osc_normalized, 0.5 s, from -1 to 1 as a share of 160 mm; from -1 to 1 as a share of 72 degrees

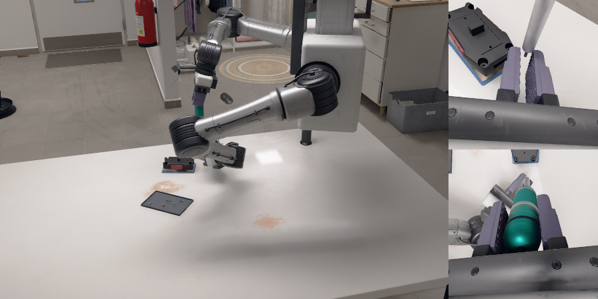R 441 -49 272, 26 7 -96, 24 -97 -1, 32. L 429 -41 65, 75 -59 -29, -62 -79 0, 11. Base. Camera 62 1579 948, 16 -87 -46, -99 -17 -2

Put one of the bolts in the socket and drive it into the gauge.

[0.114, 0.033, 0.079, 0.000, 0.001, 0.010, 1.00, 0.000, 0.000, 0.000, 0.000, 0.000, 0.000, 0.77, 0.000, 0.000, 0.000]
